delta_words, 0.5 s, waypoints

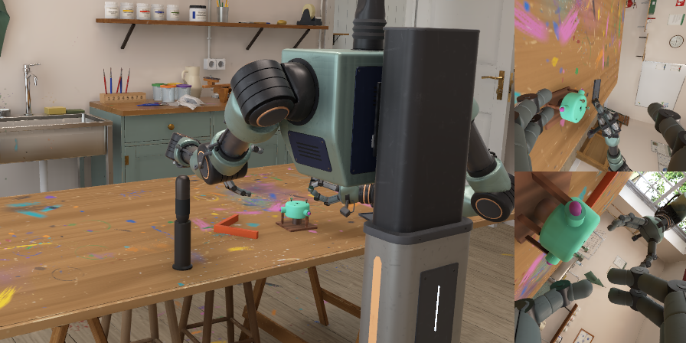R 164 445 1848, -94 3 33, -25 -74 -62, 15, tips 0 -17 129, 12 15 131, -12 15 131. L -6 399 1855, 82 35 45, 29 -94 19, 110, tips 0 64 146, 12 -63 147, -12 -63 147. Base. Camera 553, 1 21 98, 100 -3 0

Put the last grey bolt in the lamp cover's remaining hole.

R right 70 down 20 away 20 tipaway 12 ccw 22 tipright 19 open 9t500496501i500504500m500504500 L up 1 away 1 tipleft 1t500500500i500500500m500500500
